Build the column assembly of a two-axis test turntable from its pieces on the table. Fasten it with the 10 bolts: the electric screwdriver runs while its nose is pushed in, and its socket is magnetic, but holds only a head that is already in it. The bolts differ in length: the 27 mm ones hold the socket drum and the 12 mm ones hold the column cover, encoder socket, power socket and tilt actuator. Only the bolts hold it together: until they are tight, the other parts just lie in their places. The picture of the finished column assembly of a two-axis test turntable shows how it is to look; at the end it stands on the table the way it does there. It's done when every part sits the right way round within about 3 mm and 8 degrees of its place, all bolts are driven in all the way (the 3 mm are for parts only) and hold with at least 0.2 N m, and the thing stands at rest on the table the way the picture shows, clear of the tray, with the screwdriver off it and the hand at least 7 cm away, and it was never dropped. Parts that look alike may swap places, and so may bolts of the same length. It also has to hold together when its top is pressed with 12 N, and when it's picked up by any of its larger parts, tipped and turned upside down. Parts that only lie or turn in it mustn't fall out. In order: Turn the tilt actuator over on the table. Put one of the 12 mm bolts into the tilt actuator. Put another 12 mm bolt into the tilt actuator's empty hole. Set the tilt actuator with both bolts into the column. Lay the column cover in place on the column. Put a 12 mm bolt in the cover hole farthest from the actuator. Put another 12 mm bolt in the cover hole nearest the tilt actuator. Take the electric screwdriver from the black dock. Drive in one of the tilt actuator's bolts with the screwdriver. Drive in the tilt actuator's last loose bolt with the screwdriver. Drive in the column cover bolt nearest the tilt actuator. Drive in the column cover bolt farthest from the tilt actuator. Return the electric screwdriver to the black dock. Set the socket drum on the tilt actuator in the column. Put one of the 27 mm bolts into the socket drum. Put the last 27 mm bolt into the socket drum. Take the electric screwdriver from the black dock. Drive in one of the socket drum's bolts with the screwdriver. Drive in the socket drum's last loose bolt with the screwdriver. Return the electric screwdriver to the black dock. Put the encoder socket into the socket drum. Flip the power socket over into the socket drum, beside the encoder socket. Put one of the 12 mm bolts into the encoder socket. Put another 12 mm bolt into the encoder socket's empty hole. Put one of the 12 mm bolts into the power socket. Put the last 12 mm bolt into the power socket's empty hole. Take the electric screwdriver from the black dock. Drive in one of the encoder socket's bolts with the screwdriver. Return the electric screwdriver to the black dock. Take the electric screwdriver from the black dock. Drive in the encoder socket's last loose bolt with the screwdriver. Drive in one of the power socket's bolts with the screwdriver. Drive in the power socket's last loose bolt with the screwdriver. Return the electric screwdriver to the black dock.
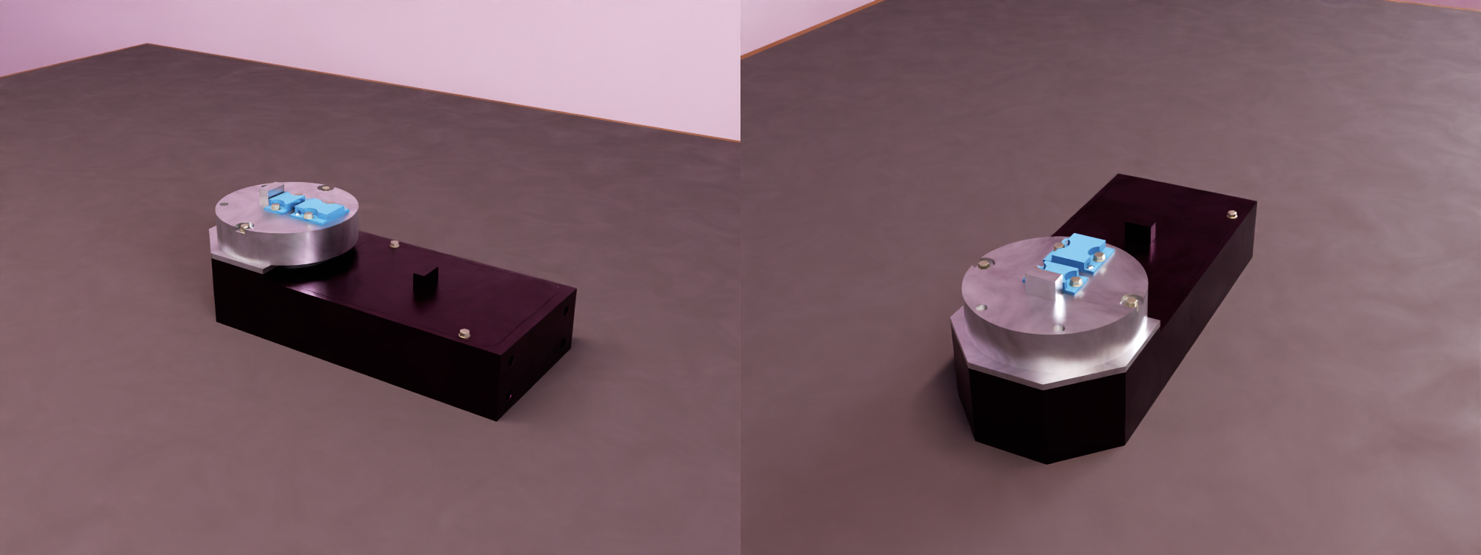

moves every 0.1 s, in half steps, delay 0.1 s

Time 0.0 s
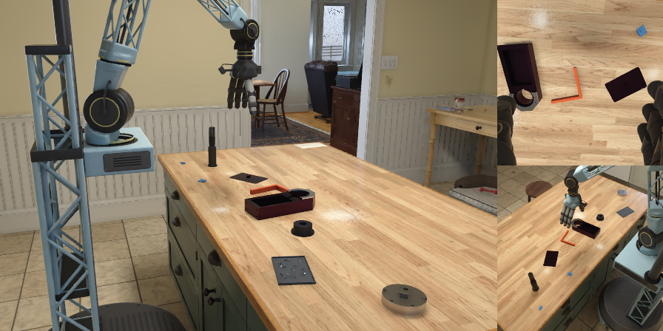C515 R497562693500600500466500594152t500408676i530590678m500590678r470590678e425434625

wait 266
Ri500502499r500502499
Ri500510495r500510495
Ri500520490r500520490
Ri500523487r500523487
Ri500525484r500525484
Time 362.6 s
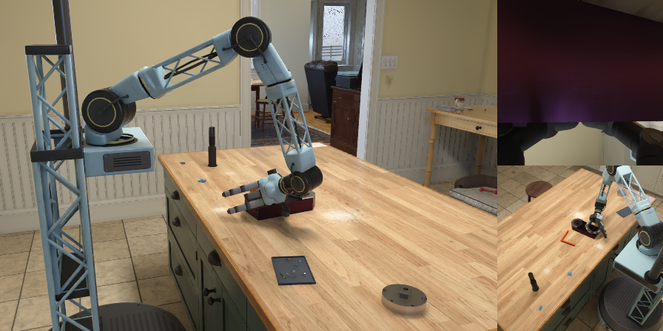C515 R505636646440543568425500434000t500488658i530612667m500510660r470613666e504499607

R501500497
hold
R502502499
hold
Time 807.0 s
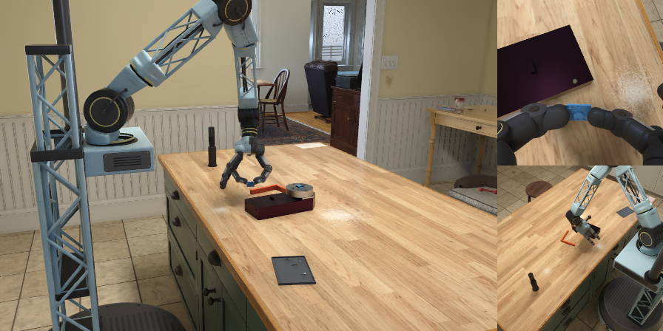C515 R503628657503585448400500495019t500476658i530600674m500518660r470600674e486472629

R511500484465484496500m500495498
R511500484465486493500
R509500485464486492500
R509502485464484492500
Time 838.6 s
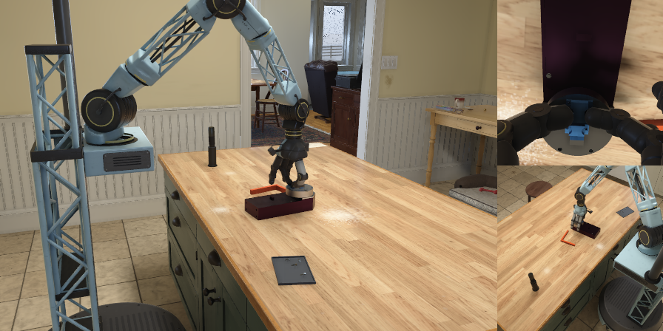C515 R541629652500600499454501589012t500480658i530595677m500516660r470595676e484469607

R504502502
R504504502499500503500
R503502501500500500500
R499500498505500492500
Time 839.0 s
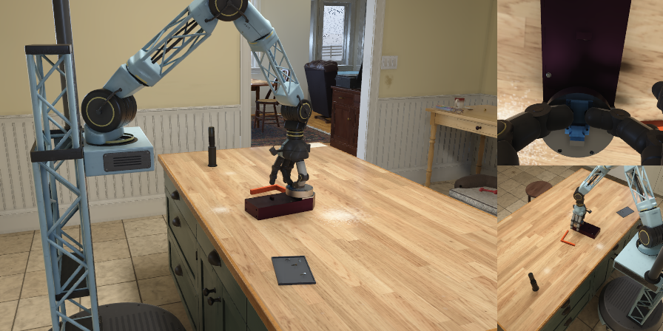C515 R542629652498600498454500589012t500480658i530595677m500516660r470595676e485471608

R497500495506500487500
R494500494504500491500
R496500498501500497500
R501500502497500507500
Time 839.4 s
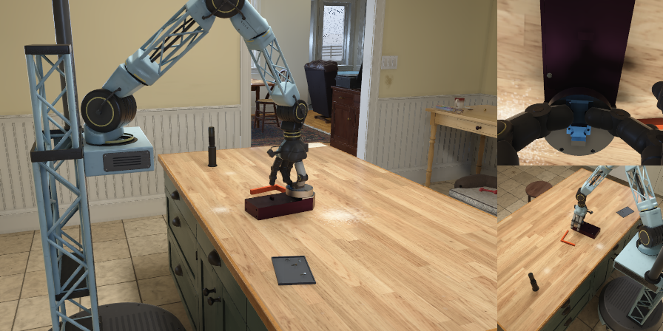C515 R541629652504600501454501589012t500480658i530595677m500516660r470595676e483468608

R503500505494500513500
R505500504
R504500502
R497500499502500496500
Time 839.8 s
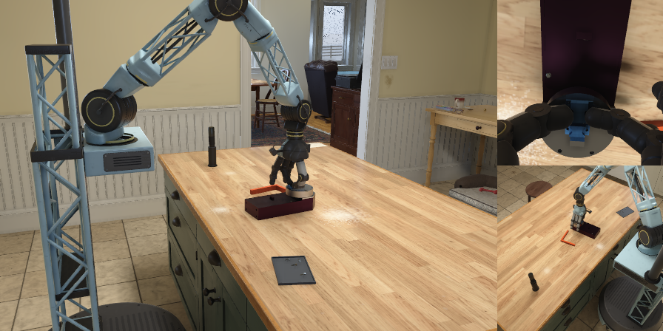C515 R542629652498600498454501589012t500480658i530595677m500516660r470595676e485471608

R496502498503500493500
R496502498
R499504498
hold
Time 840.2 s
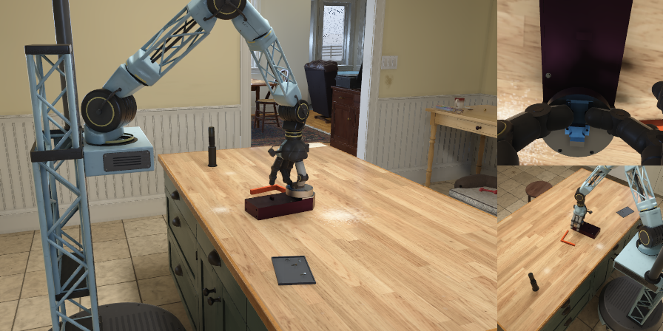C515 R541629652501600500454501589012t500480658i530595677m500516660r470595676e484470608

Rm500494498
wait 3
Rt500503499m500495498
Rt500501500m500498500
Rt500499500m500501500
hold
Rt500498500
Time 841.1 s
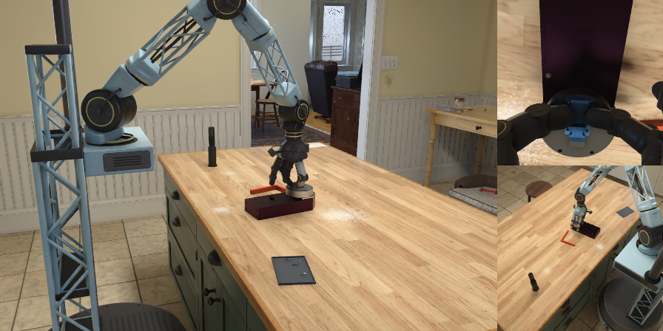C515 R541629652501600500454501589013t500480657i530595677m500516659r470595676e484470608

R500502500m500502500
Rt500495501m500504501
Rt500492501i500510495m500508501r500510495
Rt500492501i500517491m500509501r500519490
Rt500493501i500523486m500508501r500520489
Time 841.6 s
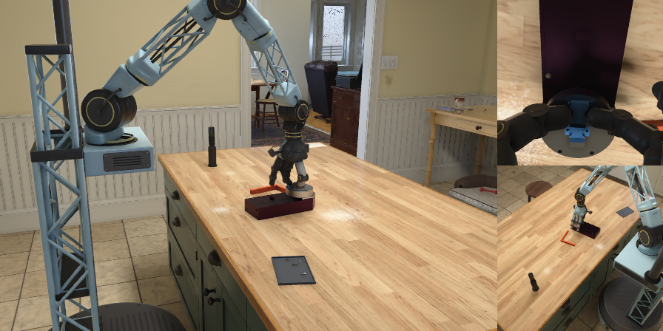C515 R541629652501600500454501589018t500477657i530596676m500519659r470596676e484470608

Rt500495501i500519487m500506501r500516489
Rt500500501m500500501
R500498500t500502500i500508493m500498500r500505495
R500490500t500503500r500505496
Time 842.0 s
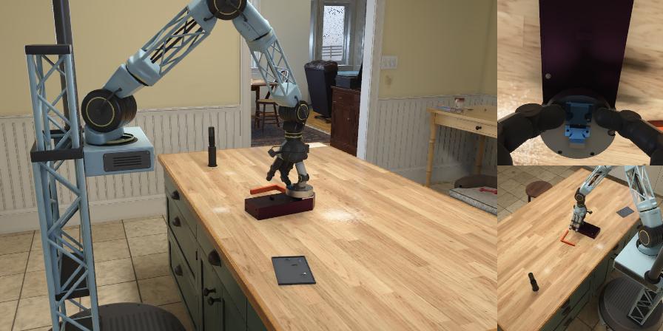C515 R541630652501600500454501589032t500471658i530620661m500526660r470615665e484470608

R500482500m500498500
R500470500i500502498
R500464500r500505496
R498468501r500505496
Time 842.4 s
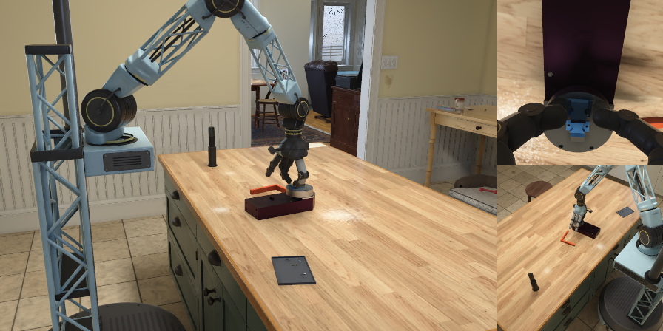C515 R541626652501600500454501589027t500474658i530624657m500524660r470618663e482468607

R498478501r500505496
R500488500r500504496
hold
hold
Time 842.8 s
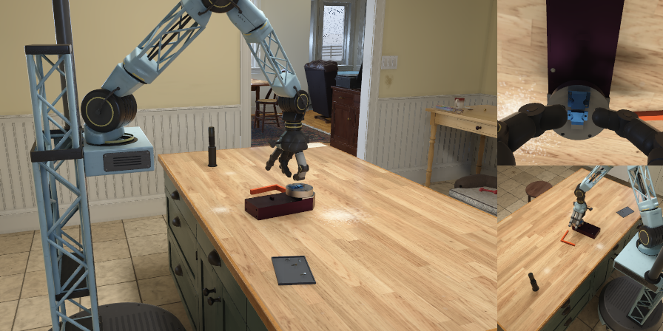C515 R541621652501600500454501589026t500474658i530625657m500524660r470623659e479465607

hold
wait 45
R500502500
R500506500
R502514499500502500500
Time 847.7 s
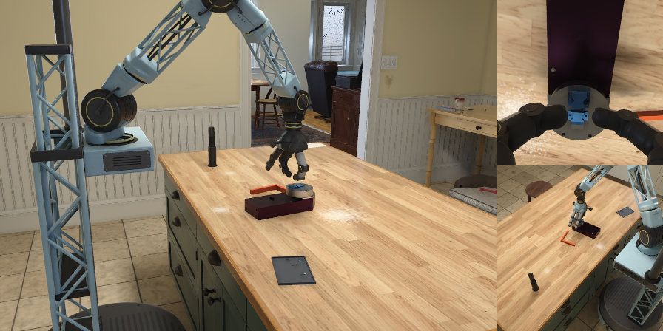C515 R541621652501600500454501589026t500474658i530625657m500524660r470625657e479465607

R502522499
R502524499500502500500
R501524502
R501520502
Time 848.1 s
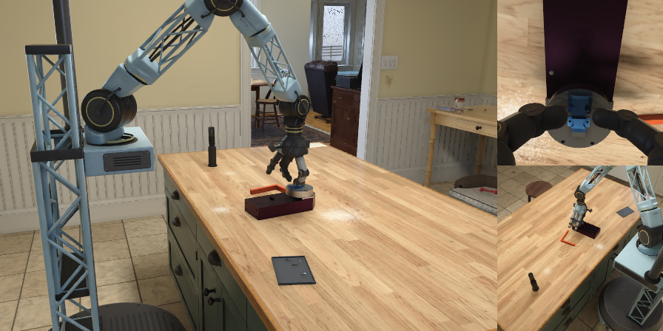C515 R541626652501600500455501589026t500474658i530625657m500524660r470625657e482467607

R501516502
R500508500500500500500
hold
R500500500
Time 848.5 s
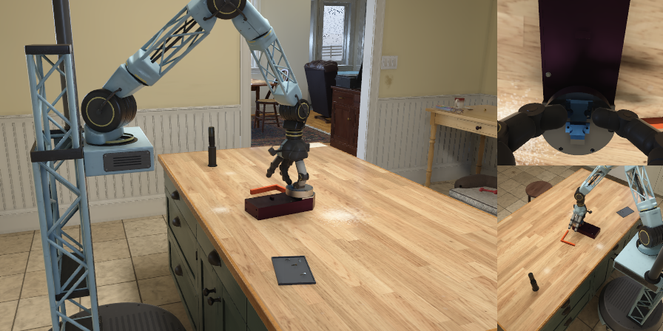C515 R542629652501600500455501589026t500474658i530625657m500524660r470625657e484469608

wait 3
Rt500503500m500497500
Rt500505500m500495500
Rm500495500
Rt500504500m500495500
Rt500503500m500495500
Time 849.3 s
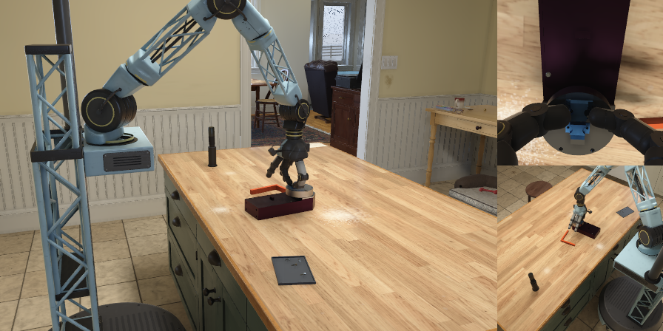C515 R542629652501600500455501589018t500478658i530625657m500519660r470625657e484469608

Rt500503500m500495500
Rt500504500m500495500
Rt500504500m500495500
Rt500501498i500499501m500497498r500499501
Rt500502497i500494505m500494496r500494505
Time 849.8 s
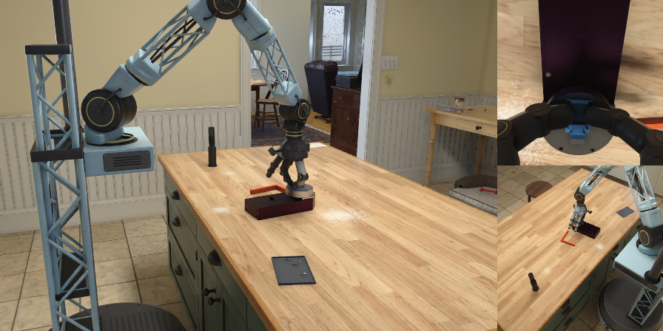C515 R542629652501600500455501589012t500480659i530625657m500515662r470625657e484469608

Ri500493506r500493506
Rt500505497i500492506m500493496r500492506
Rt500505498i500492506r500492506
Ri500492506m500493497r500492506
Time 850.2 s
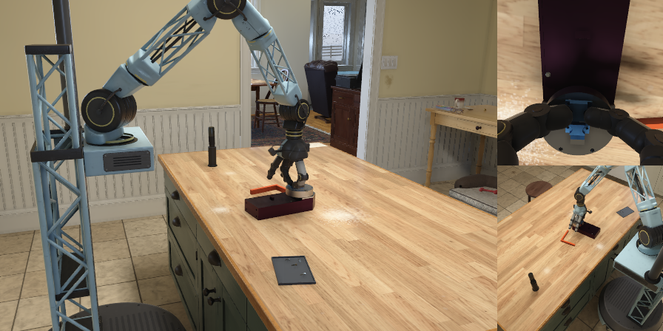C515 R542629652501600500455501589012t500479658i530617663m500515660r470617663e484469608

Ri500492505r500492505
Ri500492505r500492505
R500498500i500492505r500492505
R500496500i500492505r500492505
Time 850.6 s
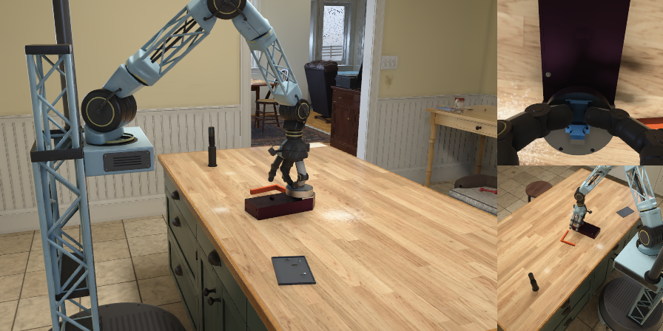C515 R542629652501600500455501589012t500480658i530608669m500515661r470608669e484469608

R500492500i500492505r500492505
R500488500i500491504r500491504
R500486500r500493503
R500488500i500495502r500495502
